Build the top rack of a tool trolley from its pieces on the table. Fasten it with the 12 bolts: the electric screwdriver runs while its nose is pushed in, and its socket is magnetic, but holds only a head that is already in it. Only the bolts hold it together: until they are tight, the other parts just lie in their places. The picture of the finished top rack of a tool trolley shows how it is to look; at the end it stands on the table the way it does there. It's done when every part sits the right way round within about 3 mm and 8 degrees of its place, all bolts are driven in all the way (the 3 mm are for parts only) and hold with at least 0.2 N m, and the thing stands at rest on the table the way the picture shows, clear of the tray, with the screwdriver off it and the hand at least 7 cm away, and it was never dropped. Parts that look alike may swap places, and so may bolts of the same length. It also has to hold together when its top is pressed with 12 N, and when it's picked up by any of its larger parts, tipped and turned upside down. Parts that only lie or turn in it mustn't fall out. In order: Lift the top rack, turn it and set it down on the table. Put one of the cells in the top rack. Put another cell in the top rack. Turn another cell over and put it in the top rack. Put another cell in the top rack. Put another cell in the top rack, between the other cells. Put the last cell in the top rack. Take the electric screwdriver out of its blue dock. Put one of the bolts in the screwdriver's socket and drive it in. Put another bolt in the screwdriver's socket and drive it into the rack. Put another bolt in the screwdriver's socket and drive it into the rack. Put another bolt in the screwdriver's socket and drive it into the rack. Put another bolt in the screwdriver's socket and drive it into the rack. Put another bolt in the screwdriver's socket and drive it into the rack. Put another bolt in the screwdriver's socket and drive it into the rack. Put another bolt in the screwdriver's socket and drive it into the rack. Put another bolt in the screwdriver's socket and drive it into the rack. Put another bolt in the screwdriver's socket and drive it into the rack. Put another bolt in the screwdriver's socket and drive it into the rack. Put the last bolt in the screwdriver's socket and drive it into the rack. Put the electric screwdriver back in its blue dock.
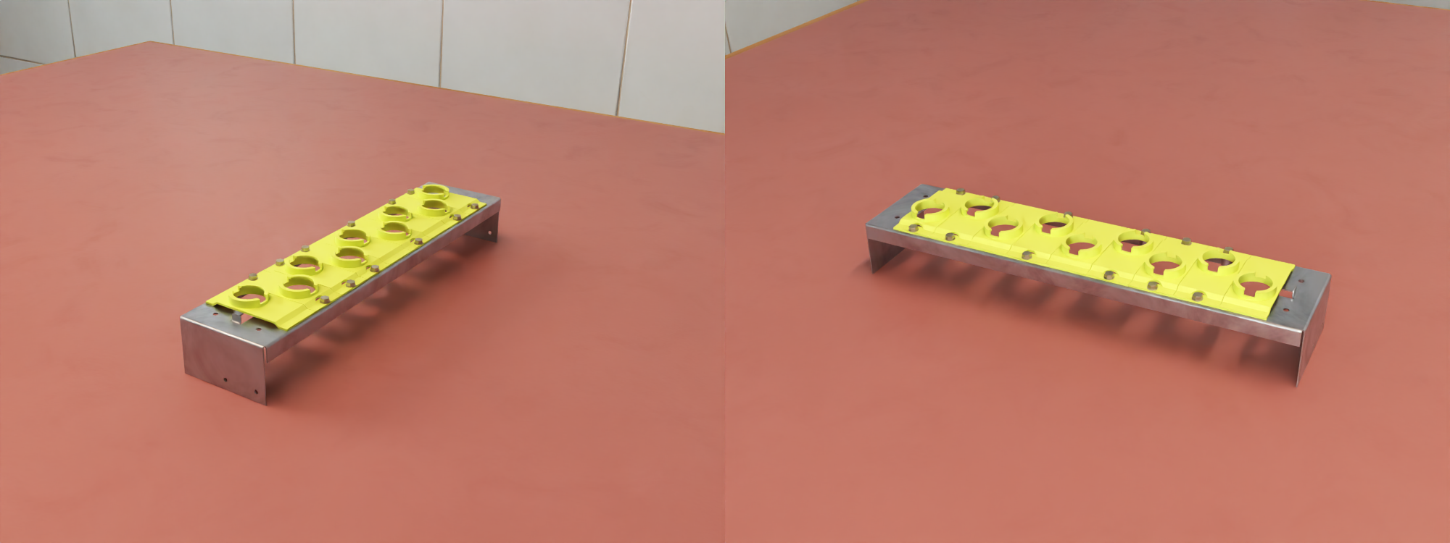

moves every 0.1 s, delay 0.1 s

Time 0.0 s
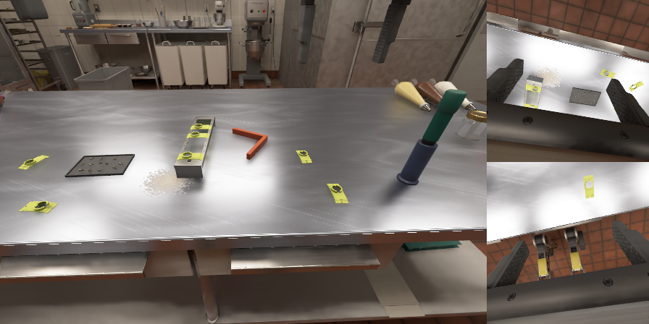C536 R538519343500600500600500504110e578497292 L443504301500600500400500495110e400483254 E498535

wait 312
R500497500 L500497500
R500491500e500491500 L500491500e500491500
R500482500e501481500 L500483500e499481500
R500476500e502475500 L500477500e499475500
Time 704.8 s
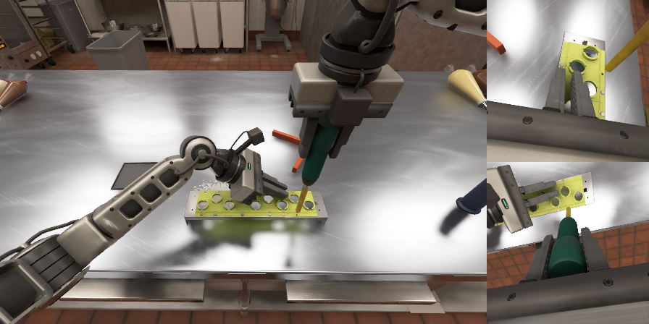C545 R528557312500600504600500500035e597515292 L523599325582557500500500400009e426586278 E500545

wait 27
R500501500
R500503500
R501503500
R501503501
R500502501
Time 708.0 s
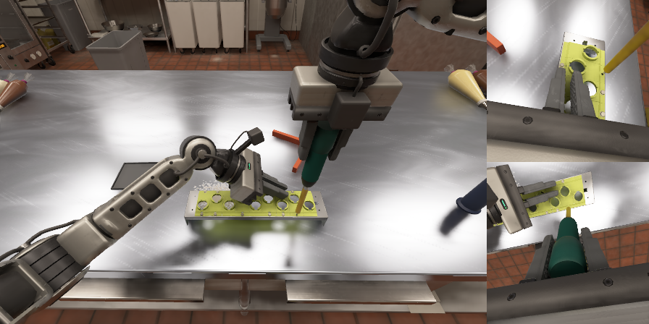C545 R528558312500600504600500500035e598515292 L523599325582557500500500400009e426586278 E500545

R500502500
R500502500
hold
R500501500
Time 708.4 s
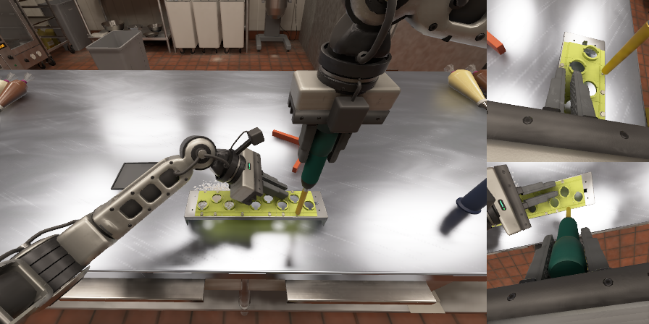C545 R528559312500600504600500500035e598516292 L523599325582557500500500400009e426586278 E500545

R500500500
hold
hold
Re498516505
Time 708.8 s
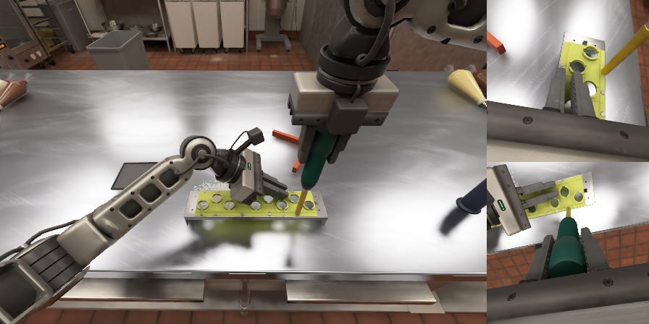C545 R528560312500600504600500500035e598516292 L523599325582557500500500400009e426586278 E500545

hold
hold
hold
hold
hold
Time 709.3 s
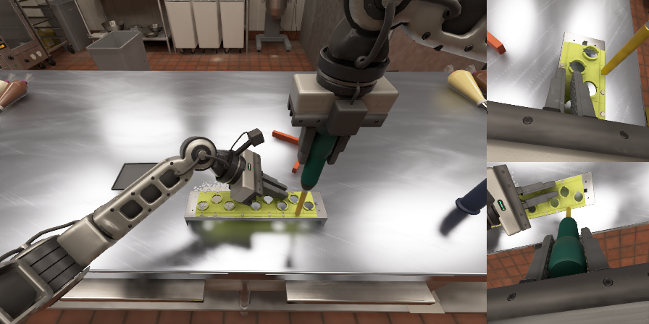C545 R528560312500600504600500500035e597521293 L523599325582557500500500400009e426586278 E500545

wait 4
R500502500
R500504501
R500504501
R500505501
hold
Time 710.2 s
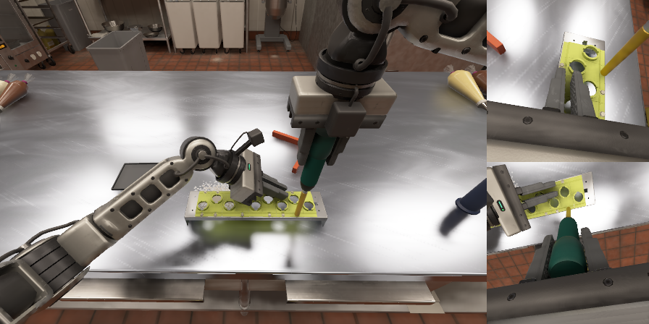C545 R528561312500600504600500500035e597521293 L523599325582557500500500400009e426586278 E500545

hold
hold
R500504500
hold
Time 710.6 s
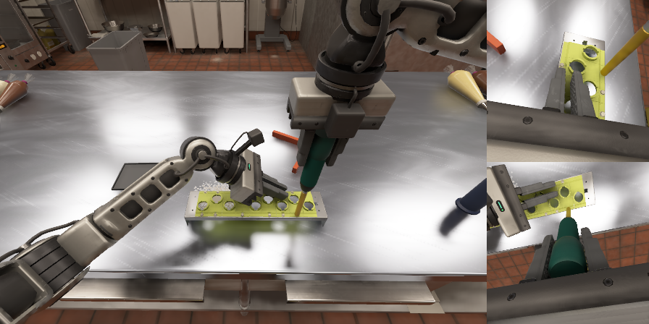C545 R528561312500600504600500500035e597522293 L523599325582557500500501400009e426586278 E500545

hold
R501504501
hold
hold
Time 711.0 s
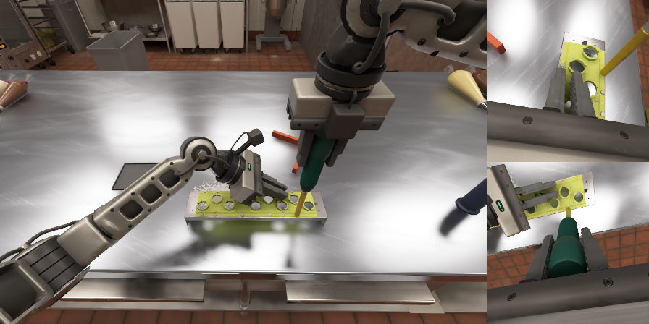C545 R528562312500600504600500500035e598522293 L523599325582557500500500400009e426586278 E500545

R500504501
hold
hold
R500504500
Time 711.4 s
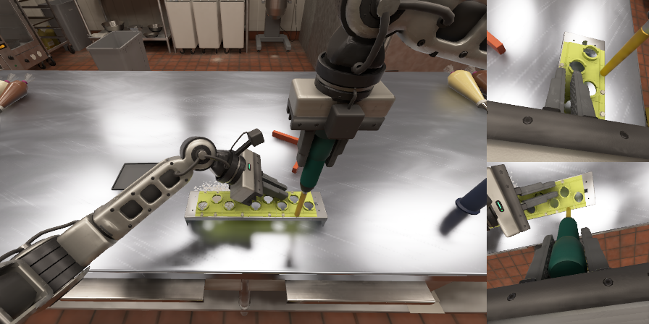C545 R528562312500600504600500500035e597522293 L523599325582557500500500400009e426586278 E500545

hold
R500504501
hold
hold
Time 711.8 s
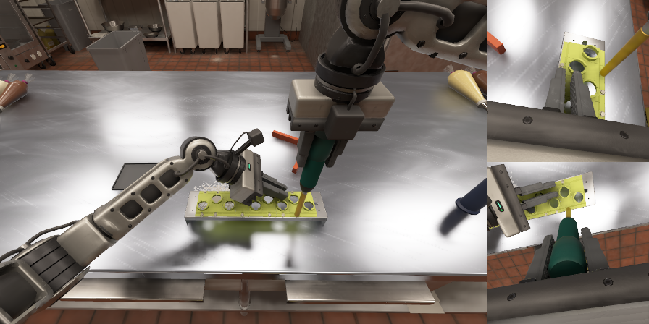C545 R528562312500600504600500500035e597522293 L523599325582557500500500400009e426586278 E500545

R501505500
hold
R500504501
hold
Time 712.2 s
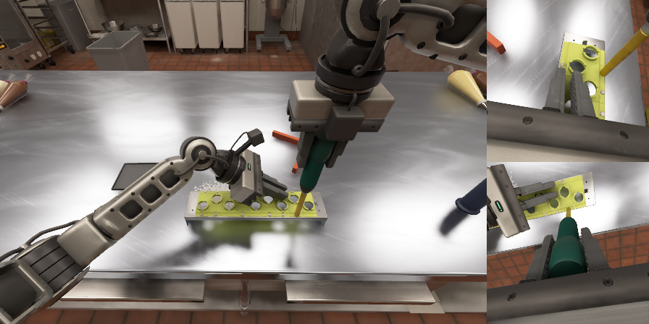C545 R529562312499600504600501500035e598522293 L523599325582557500500500400009e426586278 E500545

hold
hold
hold
hold
